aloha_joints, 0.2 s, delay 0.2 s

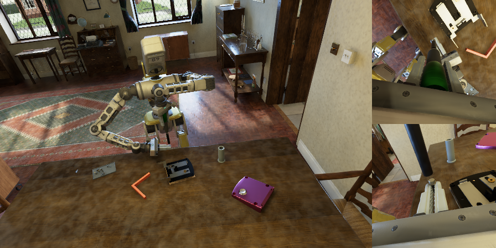R joints 26 55 -67 111 -34 25 -105, 344 -41 107, 17 97 -19, 98 -18 -2, 5. L joints 105 10 -85 101 -74 95 -52, 345 -35 306, 1 0 -100, 58 -82 0, 35. Torso joints 415. Base. Camera 1386 -146 987, -80 18 -57, 29 95 -11
[1.833, 0.168, -1.486, 1.759, -1.297, 1.650, -0.915, 0.31, 0.458, 0.959, -1.169, 1.929, -0.591, 0.440, -1.835, 0.04, 0.415, 0.000, 0.000, 0.000]

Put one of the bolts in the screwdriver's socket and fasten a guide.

[1.834, 0.167, -1.485, 1.759, -1.296, 1.651, -0.915, 0.00, 0.481, 0.993, -1.174, 1.977, -0.596, 0.423, -1.798, 0.00, 0.415, 0.000, 0.000, 0.000]
